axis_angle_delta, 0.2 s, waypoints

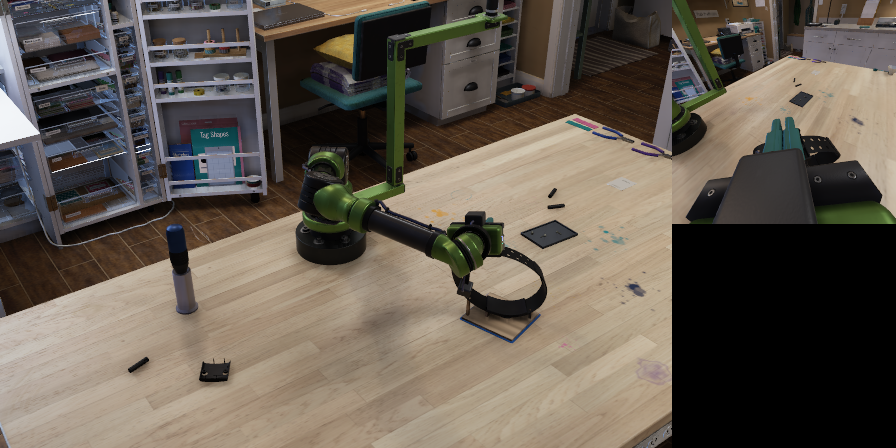R 421 82 991, -54 79 -28, 79 60 15, 6. Camera 1307 -844 1757, -72 47 -52, 56 83 -3

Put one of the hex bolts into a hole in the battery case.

position: 0.0 0.0 -0.8; rotation: 0.19 0.98 0.01 0.2; gripper: 0.0
